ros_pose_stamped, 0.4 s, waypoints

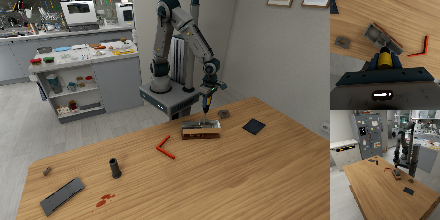R 35 394 252, -1 1 -100, 100 9 0, 34. Base. Camera 744 870 811, -52 -62 -59, -76 65 -2
pose: {position: {x: 0.0345, y: 0.3938, z: 0.2522}, orientation: {x: -0.673, y: -0.740, z: -0.001, w: 0.005}}
gripper: {position: 0.0344}
base: {forward: 0.0000, left: 0.0000, turn_left: 0.000}

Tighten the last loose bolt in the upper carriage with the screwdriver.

pose: {position: {x: 0.0347, y: 0.3936, z: 0.2439}, orientation: {x: -0.673, y: -0.740, z: -0.001, w: 0.004}}
gripper: {position: 0.0244}
